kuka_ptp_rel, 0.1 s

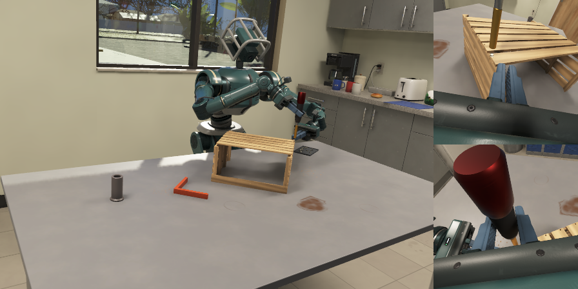R joints 74 34 -52 96 -124 64 21, 631 -96 283, 74 45 -51, 53 -85 2, 29. L joints 69 25 -75 74 -42 32 -71, 587 -63 161, 22 -95 -20, -97 -23 -1, 4. Torso joints 293. Base. Camera 1801 -1319 589, -79 54 -28, 54 84 8

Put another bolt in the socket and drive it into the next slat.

R: PTP_REL {A1 0.00, A2 0.03, A3 0.02, A4 0.10, A5 -0.01, A6 0.06, A7 0.05}
R: GRIP(0.1)
L: GRIP(7.2)
